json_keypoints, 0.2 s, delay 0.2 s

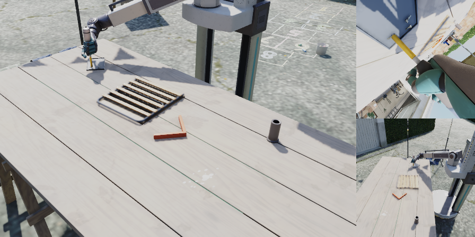R 677 -322 107, 99 8 -13, -12 94 -31, 0, tips 36 65 102, 19 31 73, 6 28 74, -8 26 69, -21 27 70. Base. Camera 1573 1208 853, -61 -56 -56, -68 73 1
{"arm": {"points": [558.0, -331.8, 122.6, 677.8, -331.8, 110.1, 675.5, -312.9, 103.9], "thumb": [35.9, 65.2, 101.6], "index": [18.9, 31.2, 73.4], "middle": [5.8, 28.5, 74.0], "ring": [-8.3, 25.7, 69.3], "little": [-20.6, 27.0, 69.5]}, "base": [0.0, 0.0, 0.000]}

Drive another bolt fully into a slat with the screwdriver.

{"arm": {"points": [547.1, -338.5, 122.8, 664.2, -363.9, 110.2, 665.9, -345.0, 104.1], "thumb": [34.0, 69.1, 99.2], "index": [19.9, 30.7, 64.9], "middle": [5.8, 29.5, 73.0], "ring": [-8.4, 28.6, 54.2], "little": [-17.5, 27.8, 52.4]}}
